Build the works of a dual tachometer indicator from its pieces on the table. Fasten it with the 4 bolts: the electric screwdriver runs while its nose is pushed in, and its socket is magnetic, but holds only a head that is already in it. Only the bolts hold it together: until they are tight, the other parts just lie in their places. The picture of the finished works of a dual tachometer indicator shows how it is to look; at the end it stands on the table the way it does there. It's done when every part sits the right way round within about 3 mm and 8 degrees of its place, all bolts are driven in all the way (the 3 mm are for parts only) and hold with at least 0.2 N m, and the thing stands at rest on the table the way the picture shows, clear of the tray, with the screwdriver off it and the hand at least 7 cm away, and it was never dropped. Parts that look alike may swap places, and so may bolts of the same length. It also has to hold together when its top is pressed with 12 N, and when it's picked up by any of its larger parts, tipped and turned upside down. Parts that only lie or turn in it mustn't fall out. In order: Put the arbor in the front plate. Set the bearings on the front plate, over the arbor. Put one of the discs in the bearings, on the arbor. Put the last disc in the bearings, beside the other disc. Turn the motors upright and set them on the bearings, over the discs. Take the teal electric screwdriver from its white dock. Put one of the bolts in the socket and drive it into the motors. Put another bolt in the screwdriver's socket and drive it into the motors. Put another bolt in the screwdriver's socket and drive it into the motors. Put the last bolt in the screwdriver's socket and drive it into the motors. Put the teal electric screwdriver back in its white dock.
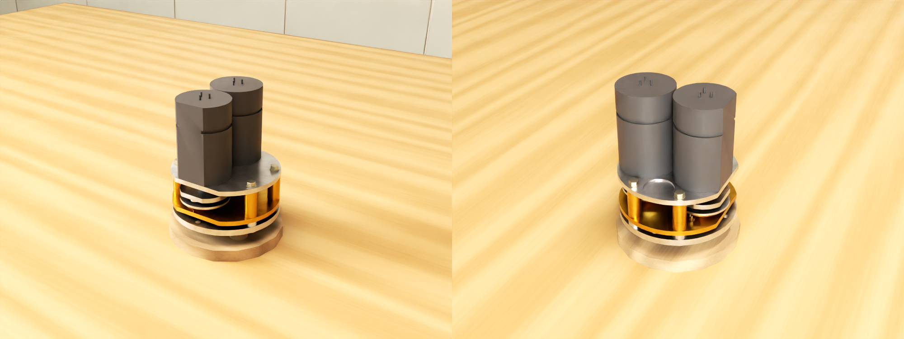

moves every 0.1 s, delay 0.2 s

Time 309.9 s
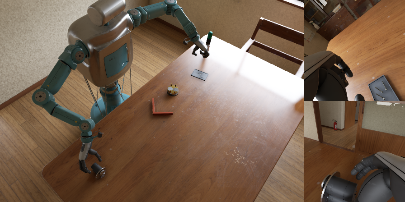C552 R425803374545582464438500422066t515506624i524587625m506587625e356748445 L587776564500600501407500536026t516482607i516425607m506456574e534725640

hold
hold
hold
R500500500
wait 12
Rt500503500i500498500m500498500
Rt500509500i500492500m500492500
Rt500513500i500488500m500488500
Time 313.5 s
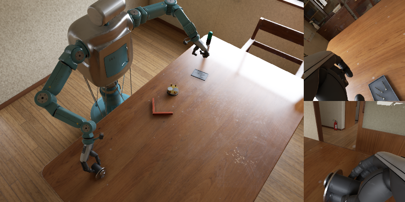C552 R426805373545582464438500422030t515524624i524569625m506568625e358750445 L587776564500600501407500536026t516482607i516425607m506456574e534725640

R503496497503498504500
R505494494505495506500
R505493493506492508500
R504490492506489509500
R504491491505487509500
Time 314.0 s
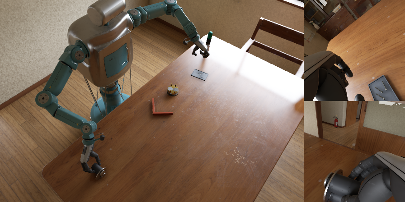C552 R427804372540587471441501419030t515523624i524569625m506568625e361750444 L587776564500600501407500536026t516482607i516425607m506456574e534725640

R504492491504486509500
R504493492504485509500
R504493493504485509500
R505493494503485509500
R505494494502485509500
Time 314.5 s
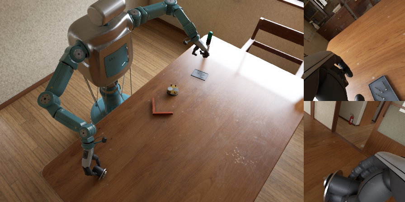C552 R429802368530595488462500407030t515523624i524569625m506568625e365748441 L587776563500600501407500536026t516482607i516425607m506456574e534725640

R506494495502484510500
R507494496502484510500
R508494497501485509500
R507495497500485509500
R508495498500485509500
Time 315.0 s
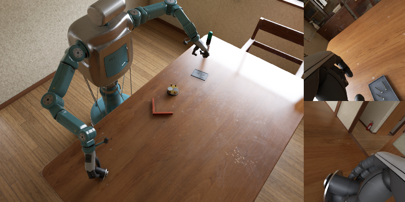C552 R431800366515599499489500401030t515523624i524569625m506568625e371748439 L587776563500600501407500536026t516482607i516425607m506456574e534725640

R509495499499485510500
R509496500498485510500e509496497
R509496501498485509500
R507497501498485509500
R507497502498485509500
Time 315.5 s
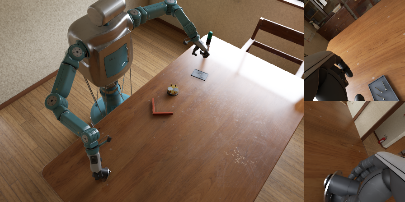C552 R435800365497600499516500401030t515523624i524569625m506568625e377747437 L587776563500600501407500536026t516482607i516425607m506456574e534725640

R507497503497485509500
R508498504496485509500
R507498505496485509500
R507498506495485509500
R505499507495485508500
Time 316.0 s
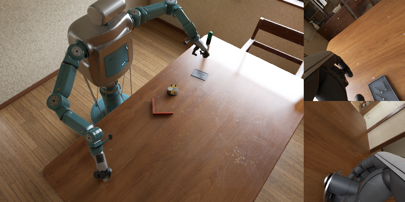C552 R438800366482598491542499409030t516523624i524569625m506568625e378747437 L587776563500600501407500536026t516482607i516425607m506456574e534725640

R505499508495485508500
R504500508494485508500t502529491m500486495
R504500508494485507500
R503500509494485507500
R502501510493485507500
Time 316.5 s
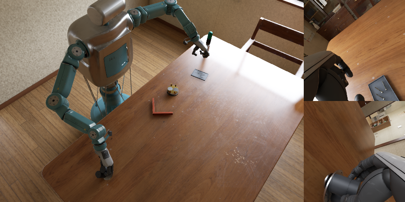C552 R440800369472593475565499424030t516523624i524569625m506568625e376747437 L587776563500600501407500536026t516482607i516425607m506456574e534725640

R501501510492485506500
R500501510492485506500t501529490
R499502510493485506500
R498502509492485505500
R497503509492485504500
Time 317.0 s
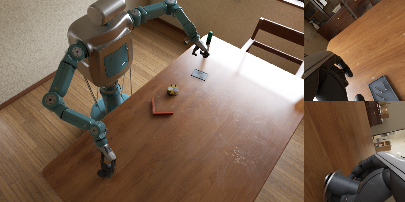C552 R441802372471585455583499445030t516523624i524569625m506568625e370746439 L587776563500600501407500536026t516482607i516425607m506456574e534725640

R496504509491485504500
R496503508491486504500
R495503508492487504500
R496503506492489503500
R496503506493490502500
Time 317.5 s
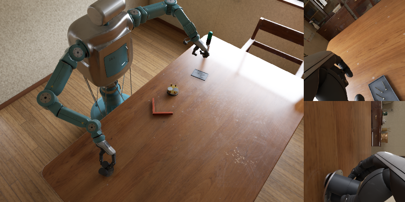C552 R440803376480574436595499469030t516523624i524569625m506568625e362743441 L587776564500600500407500536026t516482607i516425607m506456574e534725640

R496503505493492502500
R497503505492494502500
R498503504492497501500
R499503504492498501500
R500502504494499501500
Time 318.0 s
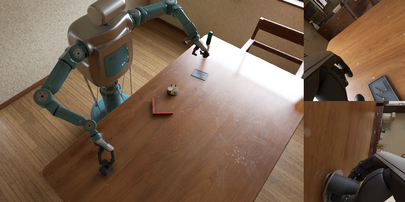C552 R438805379488564424599499484030t516523624i524569625m506568625e359744443 L587776564500600501407500536026t516482607i516425607m506456574e534725640

R500501502496500501500e502502500
R500501502
Rt501529491
hold
R499500501500500500500
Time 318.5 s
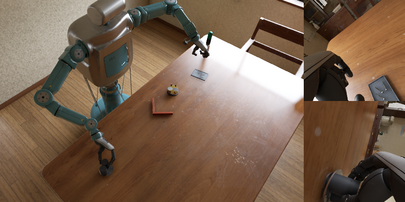C552 R438806379488558419599499485030t515523624i524569625m506568626e359745443 L587776563500600501407500536026t516482607i516425607m506456574e534725639

hold
hold
hold
Rm500485494
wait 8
Rt502529491
hold
R499501501
R499502501
R499503501
hold
R500498501500500500500
hold
hold
hold
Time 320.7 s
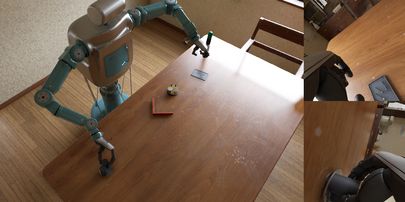C552 R438806379488557419599499484030t515523624i524569625m507568626e359745443 L587776563500600501407500536026t516482607i516425607m506456574e534725639

hold
Rm498485493
Rt502529490
Rt502528491i498484496m499485494
R499500500t501514497i499493499m500493498
Rt500499500i500501500m501500500
R499500500500500501500m500501500
R499501500t500498500i500501500m500501500
Rt500498500i500502500m500502500
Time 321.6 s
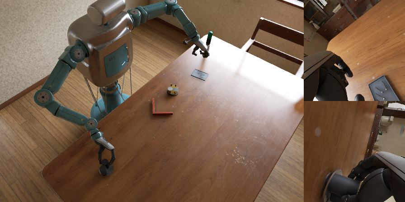C552 R438806379488557419599499485034t516521624i525571626m507570626e359745443 L587776564500600500407500536026t516482607i516425607m506456574e534725640

Rt500497500i500503500m500503500
Rt500493500i499509500m500509499
Rt500489500i499514500m500514499
Rt500485500i499516500m500516500
Rt500483500i500517500m500517500
Rt500482500i500517500m500517500
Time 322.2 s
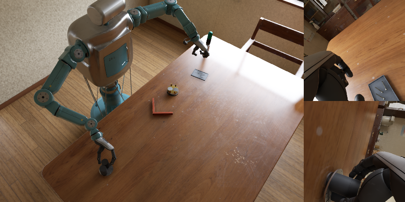C552 R438806379488557419599500485055t516513625i524583626m507582625e359745443 L587776564500600501407500536026t516482607i516425607m506456574e534725639

Rt500484499i500513499m500515500
Ri500507499
Rt500496499
hold
hold
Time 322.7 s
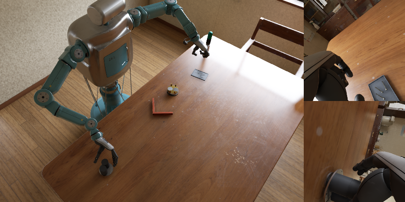C552 R438806379488557419599500485096t515490624i524602626m507604626e359745443 L587776564500600501407500536026t516482607i516425607m506456574e534725639

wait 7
R500499500500501499500
R500499499501503498500
R501499499503506496500
R501499497505511493500
R501498496507516491500
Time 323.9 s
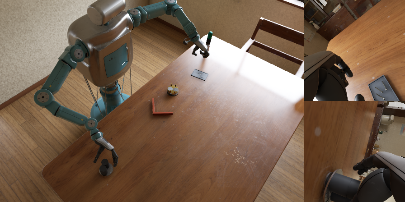C552 R438806379486558420598498482096t515489624i524604625m507604626e359745443 L587776564500600500407500536026t516482607i516425607m506456574e534725640

R500498495508519489500
R500497494509521487500
R500497494510522487500
R500497493510522487500
R499498493509522487500
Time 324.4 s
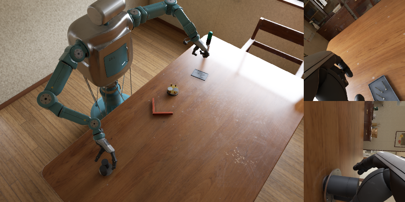C552 R438805377476572435586485451096t515489624i524604625m507604626e364750443 L587776564500600501407500536026t516482607i516425607m506456574e534725640

R499499494509522487500
R499499495510522487500
R499499495510522487500
R499500495509521487500
R499501496509521488500e513504498
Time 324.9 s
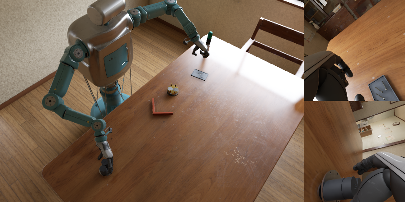C552 R437805375474588460555480419096t515489624i524604625m507604626e370754442 L587776564500600501407500536026t516482607i516425607m506456574e534725639

R499500496509522488500
R499500497510522487500
R499501498510522487500
R499501498509521488500
R499502499508518489500
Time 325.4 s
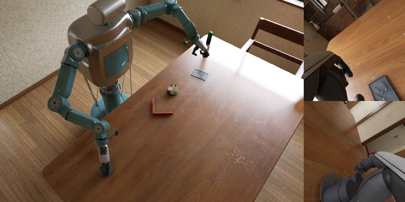C552 R437805374485598485516488402096t515489624i524604625m507604626e377756442 L587776564500600501407500536026t516482607i516425607m506456574e534725639

R499501499506515491500
R499500499504511494500
R499500499503507496500
hold
hold
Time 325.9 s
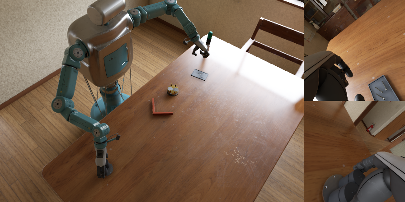C552 R437806374499600500487499401096t515489624i524604625m507604626e380758442 L587776564500600501407500536026t516482607i516425607m506456574e534725639

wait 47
Rt500501500i500499500
Rt500506501i500493501m500494500
Rt500512501i500488501m500489500
Rt500514501i500488500m500489500
Rt499511500i500491500m500489500
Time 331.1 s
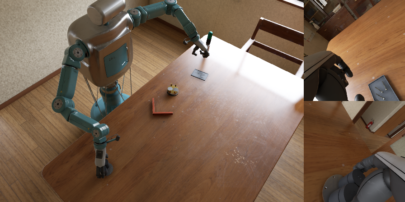C552 R437806374500600500486500401092t516493624i524599626m507601626e380758442 L587776564500600501407500536026t516482607i516425607m506456574e534725639

Rt499510499i500491499m500489499
Rt500501500i500501500m500500499
Rt500512500i499496500m500497499
Rt501525499i499491500m499492499
Rt502530497i499487500m499488499
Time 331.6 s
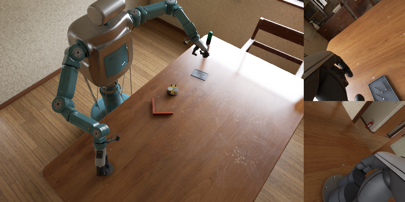C552 R437806374500600500486500401071t515504624i524589626m507589625e380758442 L587776564500600501407500536026t516482607i516425607m506456574e534725639

Ri499487500
Rt502531496i499483499m500485498
hold
hold
hold
Rt502532495
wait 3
R500498500
R500495500
R500489500
R501483501
R505478506499498500500
